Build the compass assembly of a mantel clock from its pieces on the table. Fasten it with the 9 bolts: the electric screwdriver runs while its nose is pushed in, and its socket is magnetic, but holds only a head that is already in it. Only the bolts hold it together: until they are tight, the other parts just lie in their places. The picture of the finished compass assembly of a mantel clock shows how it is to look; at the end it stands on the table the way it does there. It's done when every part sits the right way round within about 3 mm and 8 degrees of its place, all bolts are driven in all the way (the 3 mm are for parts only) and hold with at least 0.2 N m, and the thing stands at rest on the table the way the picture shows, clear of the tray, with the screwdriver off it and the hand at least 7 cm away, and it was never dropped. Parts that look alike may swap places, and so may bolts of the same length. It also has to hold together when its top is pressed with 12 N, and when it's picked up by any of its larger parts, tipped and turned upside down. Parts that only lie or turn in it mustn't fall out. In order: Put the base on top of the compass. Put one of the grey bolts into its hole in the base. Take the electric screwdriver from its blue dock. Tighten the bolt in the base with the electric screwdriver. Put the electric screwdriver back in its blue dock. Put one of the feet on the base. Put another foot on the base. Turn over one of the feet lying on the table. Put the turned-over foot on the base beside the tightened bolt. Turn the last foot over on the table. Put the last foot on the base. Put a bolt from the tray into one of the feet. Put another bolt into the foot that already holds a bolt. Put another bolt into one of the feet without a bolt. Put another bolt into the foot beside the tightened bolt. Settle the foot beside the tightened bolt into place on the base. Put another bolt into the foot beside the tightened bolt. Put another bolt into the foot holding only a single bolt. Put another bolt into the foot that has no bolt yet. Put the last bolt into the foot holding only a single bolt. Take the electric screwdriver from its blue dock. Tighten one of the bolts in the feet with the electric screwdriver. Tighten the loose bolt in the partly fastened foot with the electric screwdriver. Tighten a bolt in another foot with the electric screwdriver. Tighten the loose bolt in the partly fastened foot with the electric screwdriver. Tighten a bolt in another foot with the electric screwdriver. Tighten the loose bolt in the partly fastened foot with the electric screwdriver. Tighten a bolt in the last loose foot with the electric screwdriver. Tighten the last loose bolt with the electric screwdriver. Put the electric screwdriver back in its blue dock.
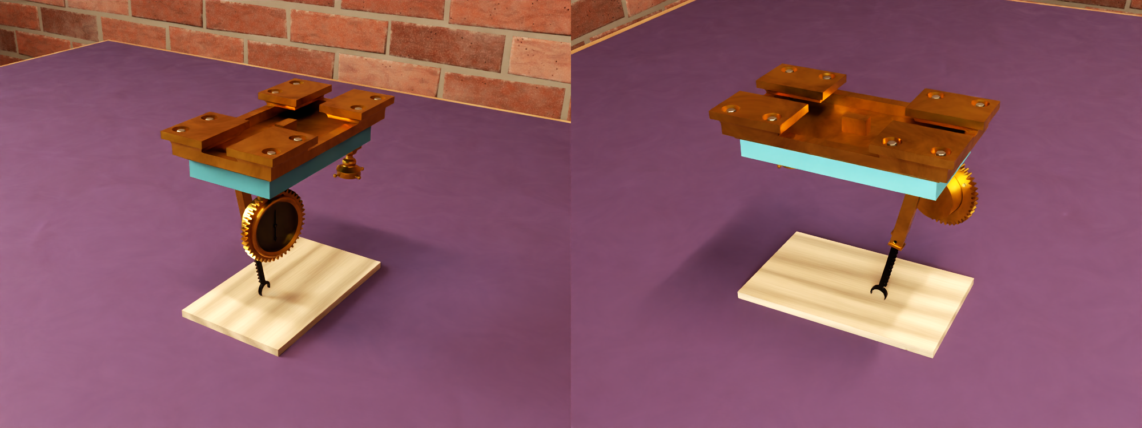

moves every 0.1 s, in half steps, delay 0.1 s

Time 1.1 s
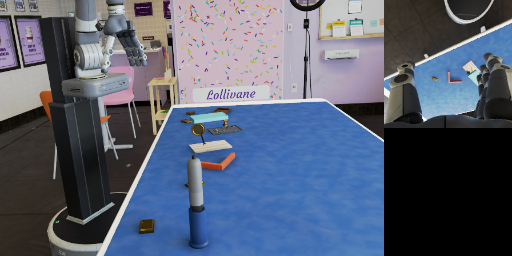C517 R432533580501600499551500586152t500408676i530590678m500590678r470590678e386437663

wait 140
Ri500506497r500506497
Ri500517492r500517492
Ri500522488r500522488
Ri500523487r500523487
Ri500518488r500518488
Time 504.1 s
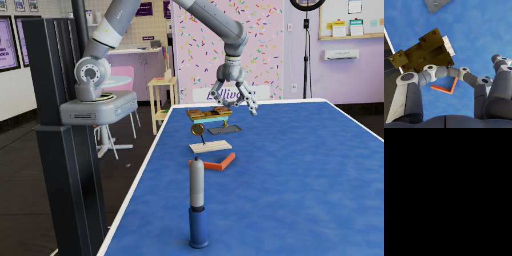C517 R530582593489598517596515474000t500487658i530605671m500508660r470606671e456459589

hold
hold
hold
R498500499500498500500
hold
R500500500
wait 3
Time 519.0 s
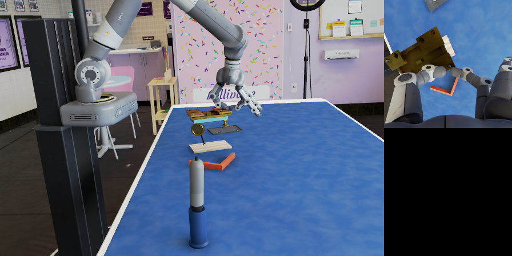C517 R530585593489598516596515475007t500484658i530623659m500514660r470623658e457461590

Ri500503497
hold
hold
hold
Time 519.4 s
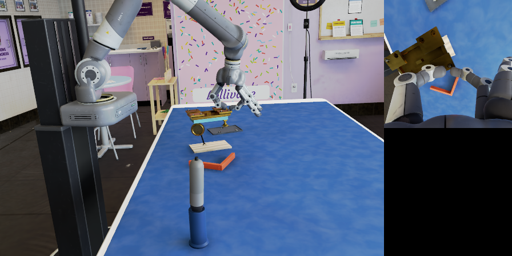C517 R530585593489598516596515475007t500484658i530623659m500514660r470623658e457461590

hold
hold
hold
hold
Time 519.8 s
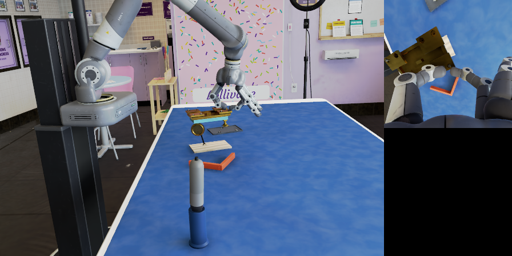C517 R530585593489598516596515475007t500484658i530623659m500514660r470623658e457461590

hold
hold
hold
hold
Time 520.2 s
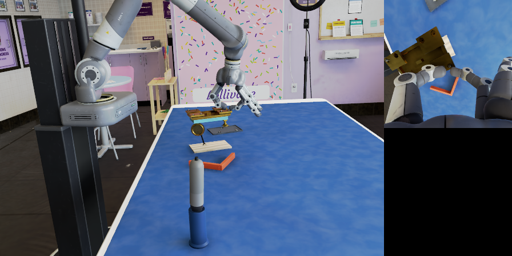C517 R530585593489598516596515475007t500484658i530623659m500514660r470623658e457461590

hold
hold
hold
hold
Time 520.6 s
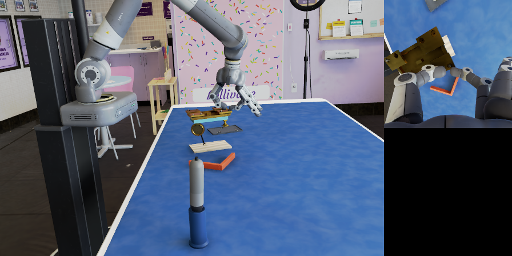C517 R530585593489598516596515475007t500484658i530623659m500514660r470623658e457461590

hold
hold
hold
hold
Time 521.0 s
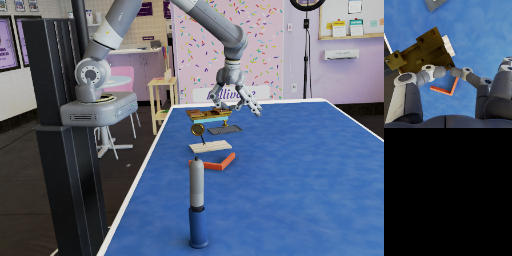C517 R530585593489598516596515475007t500484658i530623659m500514660r470623658e457461590

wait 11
R500492500
R499476502500502500500
R500466513498514499500
R506468534497538496500
R510476553495558496500
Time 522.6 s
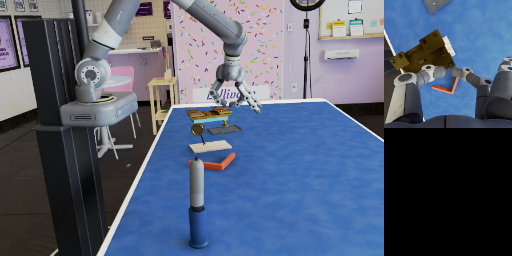C517 R530580595491598516593514467007t500484658i530623659m500514660r470623658e453458591

R511482562493568497500
R510486564492570498500
R511490565492572498500
R513492566492572498500
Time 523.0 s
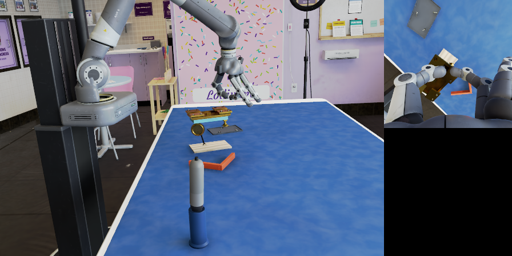C517 R532576609500599513564510424007t500484658i530622659m500514660r470623658e448456600

R511490565493572501500
R513490566493572501500
R515490567493574501500
R513492570492574503500i500502498
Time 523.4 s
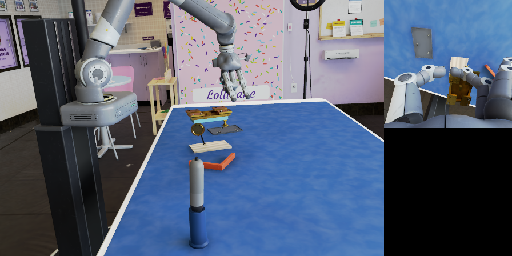C517 R536574623504600505513505401007t500484658i530622659m500514660r470623658e446458611

R514492569493574506500i500503497
R516492565493574506500
R519492564495574506500
R516494565497570507500i500504496
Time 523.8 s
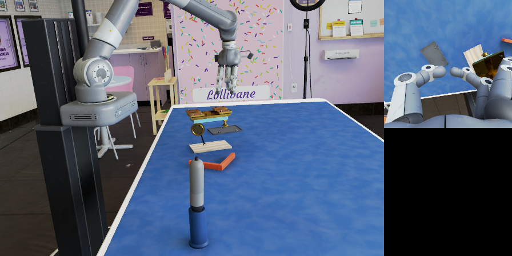C517 R539572638501600498457498410008t500484658i530622659m500514660r470623658e449466625

R514508555497560505500
R512524541498548504500
R509544524501532503500
R507562512502516501500
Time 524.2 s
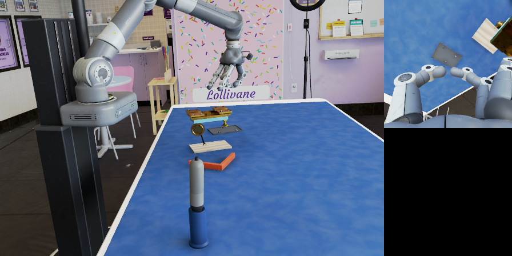C517 R542575650495600497423494436007t500484658i530622659m500514660r470623658e454474634

R503574504502506501500
R501582498
R501586498
R500586500
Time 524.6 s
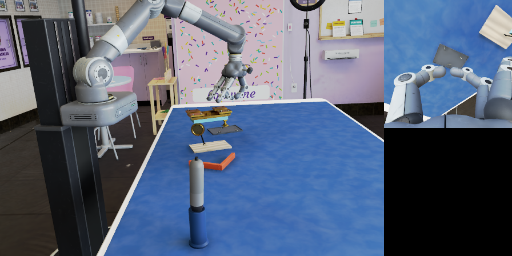C517 R543592650494600497420494440008t500484658i530622659m500514660r470623658e460482637

R497584501
R496584498
R500580500
R504572500
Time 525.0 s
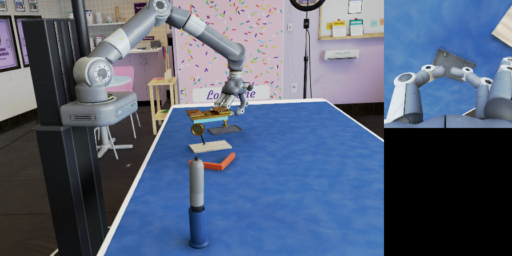C517 R542614651494600498420494440008t500484658i530622659m500514660r470623658e465490641

R503550499
R500530500
R498512499
hold
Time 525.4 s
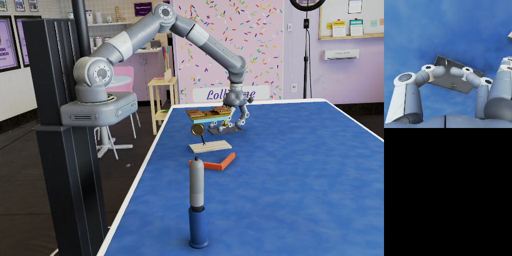C517 R543621651494600498420494440008t500484658i530622659m500514660r470623658e467495642

hold
hold
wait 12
R502504501
R502508501
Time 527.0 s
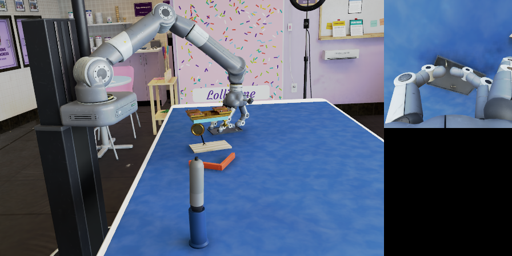C517 R543622650495600498420494440008t500484658i530622659m500514660r470623658e467495642

R503512499
R503514499
R501510498
hold
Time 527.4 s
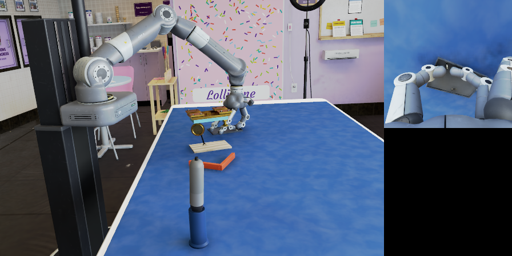C517 R543624650494600498420494440008t500484658i530622659m500514660r470623658e468497642

hold
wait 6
Rt500505500i500503497m500495500
hold
hold
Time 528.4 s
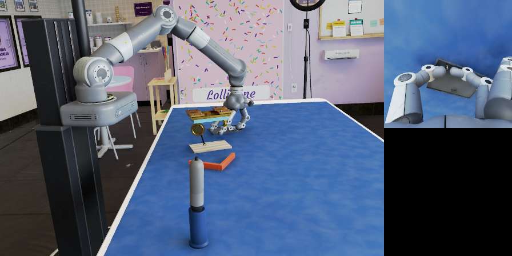C517 R543624650495600498420494440004t500485658i530622660m500513660r470623658e468497642

Rt500504500i500503497m500495500
R500500500t500499500m500499500
Rt500500499i500501499m500497498r500499501
Ri500499501r500497503
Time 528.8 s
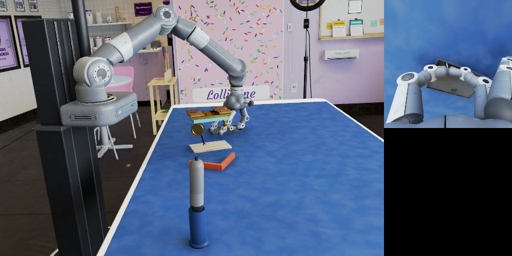C517 R543624650495600498420494440000t500487658i530621661m500510661r470623658e468497642

Rt500502499i500498501m500496498r500496504
Ri500498501r500495504
Ri500498501m500497499
Ri500494504
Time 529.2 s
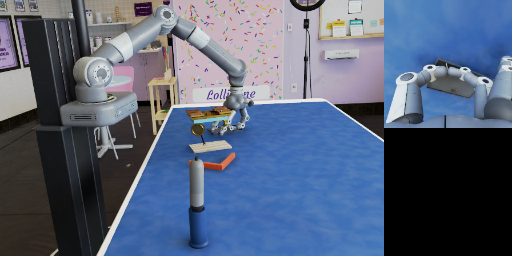C517 R543625650495600498420494440000t500487658i530617663m500510660r470617664e468497642

Ri500494505r500501499
Ri500494504
hold
hold
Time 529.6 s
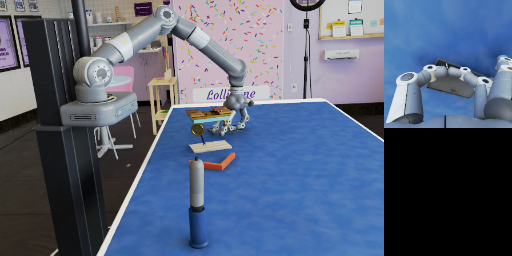C517 R543625650495600498420494440000t500487658i530610668m500510660r470613666e468497642

hold
R500494500t500503499i500499501m500496498r500503498
R501486503i500498502r500502499
R492482503503492504500t500503498i500497502r500501499
R479482503506480511500i500496502
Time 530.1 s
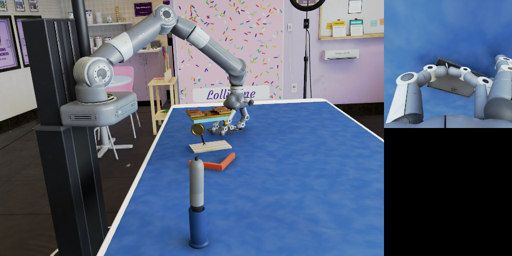C517 R543623651494600498421494439000t500487658i530609669m500510660r470615666e468495641

R463488505509464519500
R447496508513450528500
R439500511513442535500r500503498
R439500511510440536500
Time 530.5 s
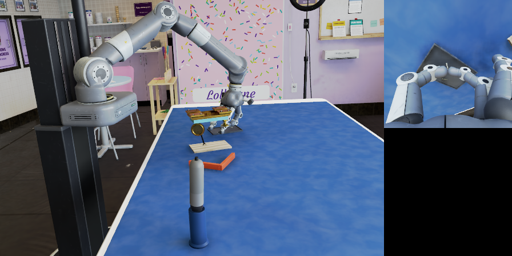C517 R532620652475597501450488414000t500487658i530606670m500510661r470611668e472494635

R440500514505440537500
R440500516502438538500i500499501
R437500517497436539500
R435498516493436539500
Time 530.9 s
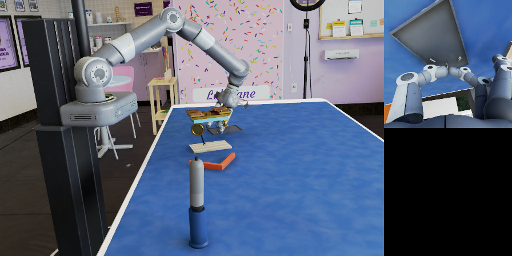C517 R520620655455588488493483402000t500487658i530606671m500510661r470614666e475502637

R438502515491442533500
R446506517489450528500
R463510513491464520500
R483516508495482511500
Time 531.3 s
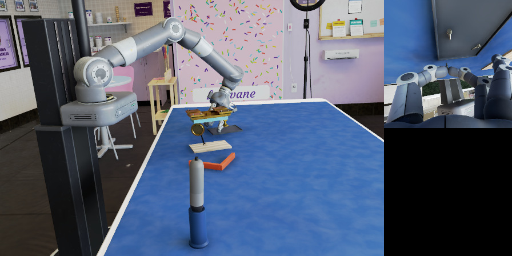C517 R507620658447575462537480409000t500487658i530605671m500510661r470614666e473511645

R495516502
hold
hold
hold
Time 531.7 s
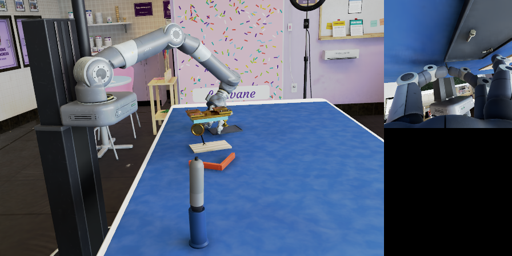C517 R506623658446573458542480411000t500488658i530605671m500509660r470614666e474514646

hold
Rt500502499
hold
hold
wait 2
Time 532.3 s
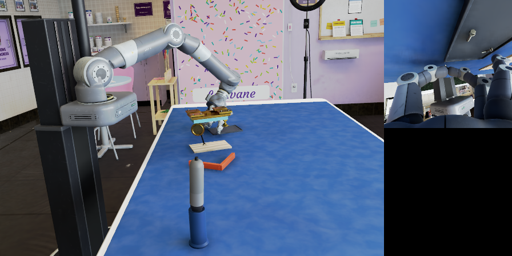C517 R506622658446573458542480411000t500488657i530605671m500509660r470614666e474514646

hold
hold
hold
Rm500496498
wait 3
R500496500
R500486500
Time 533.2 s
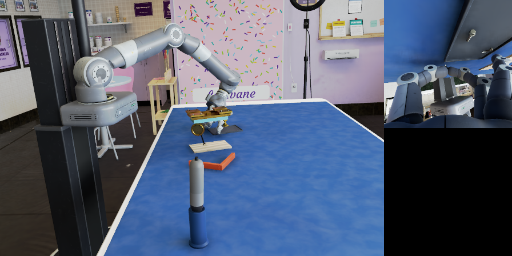C517 R506622658446573458542480411000t500488657i530605671m500509660r470614666e474514646

R500474500502500496500
R498464499504502491500
R496464498511506481500e462420496
R495470497521508470500e436398501
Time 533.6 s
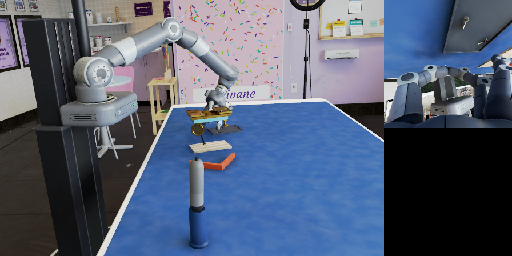C517 R506616658451579462538481410000t500488657i530605671m500509660r470614666e469503645

R495474496527508462500e418392501
R495476496529508456500e406394498
R496476494530508455500e401402494
R498476495528504458500e414416482
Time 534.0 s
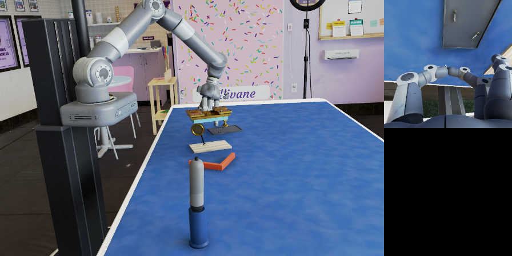C517 R505611658477596484528491404000t500488657i530605671m500509660r470614666e450480645

R499480497526502464500
R499486497520502472500
R499492497511500481500
R498496499504500491500
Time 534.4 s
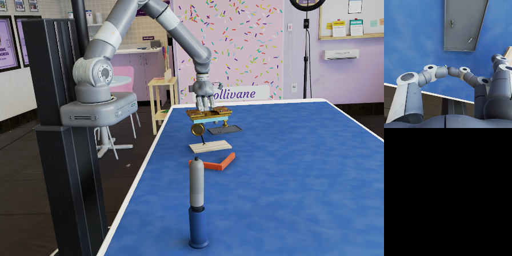C517 R505608657499600500526500403000t500488657i530605671m500509660r470614666e440469638

hold
hold
hold
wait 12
R500494500
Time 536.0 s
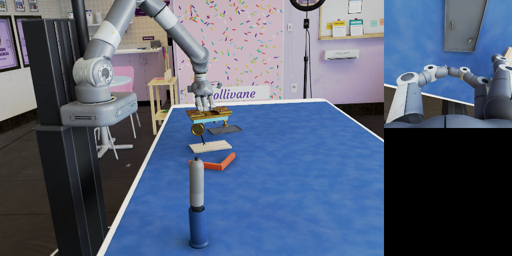C517 R505608658499600500526500403000t500488657i530605671m500509660r470614666e440468638

R502484501
R501468503t500502500
R499452502
R498438499
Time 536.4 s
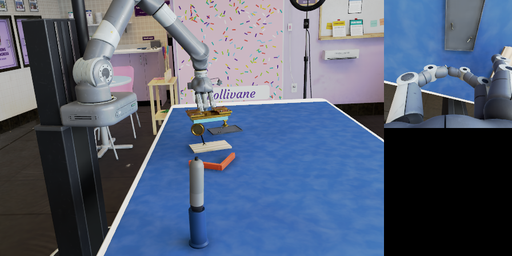C517 R505601658499600500525500403000t500488658i530605671m500509660r470614666e437465635

R497430496t500502499m500496497
R496426498
R498426499500500500500
R498436486498506499500
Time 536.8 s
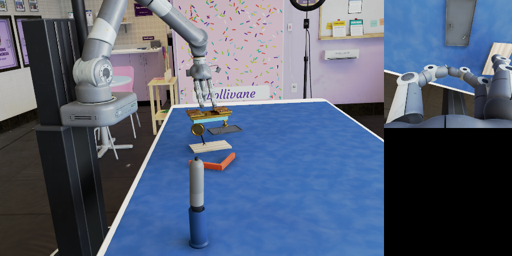C517 R505583657500600500525500403000t500488658i530605671m500509660r470614666e430458628

R495450463495514497500
R490466436492526494500
R487480414490536493500
R485488400488540492500
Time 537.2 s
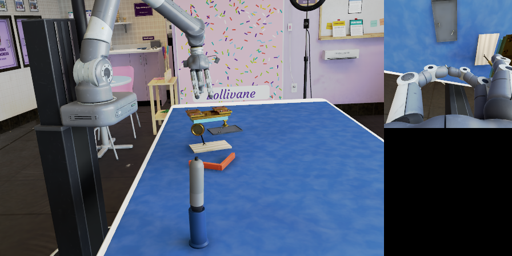C517 R503577644503600495507495400000t500488658i530605671m500509660r470614666e423453620

R487494397486540493500
R485494396483542494500
R484492398482542496500e482492487
R483494404484540497500
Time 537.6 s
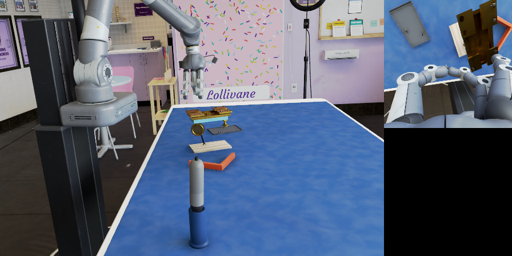C517 R500575621504599483475485404000t500488658i530605671m500509660r470614666e418450613

R483496413484536497500
R488508437487528499500
R492524465491516500500
R496530485
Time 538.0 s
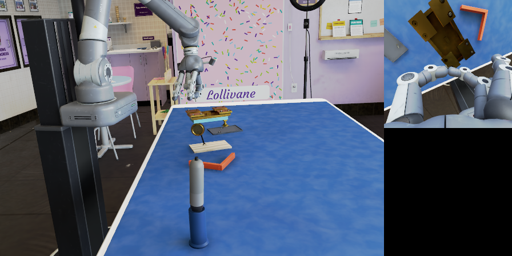C517 R497577607501597475455478413000t500488658i530605671m500509660r470614666e418450614

R498526495497502501500
R499516497
hold
Rm500496498
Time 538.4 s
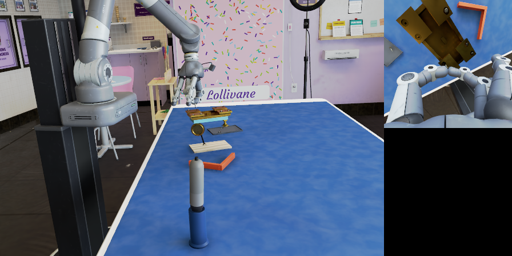C517 R497581606501596474455477414000t500488658i530605671m500509660r470614666e420451618

R500500500
hold
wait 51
R500502500
R502506501
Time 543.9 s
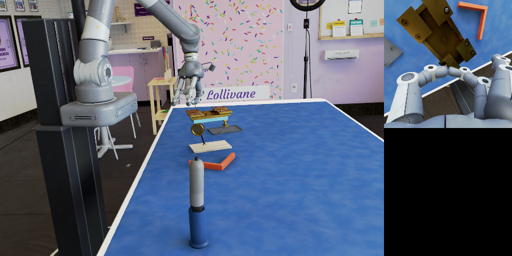C517 R497581607501597474455477414000t500488658i530605671m500509660r470614666e420451618

R501510503
R499512502
R497512501
hold
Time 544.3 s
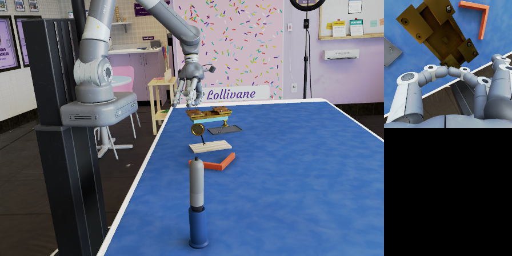C517 R497583607501596474455477414000t500488658i530605671m500509660r470614666e422452620

R500500500501500498500
hold
hold
hold
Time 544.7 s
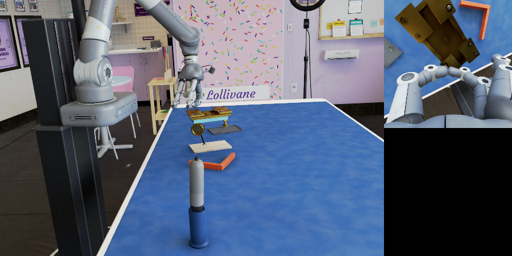C517 R497584607501597474455477414000t500488658i530605671m500509660r470614666e421452619

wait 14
R500502500499500502500
R500502500501500503500
hold
R501500498502500501500
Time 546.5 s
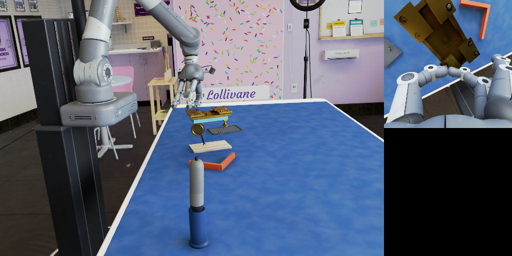C517 R497584607500597474455477414000t500488658i530605671m500509660r470614666e422452620

hold
hold
hold
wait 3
R500500500498500499500
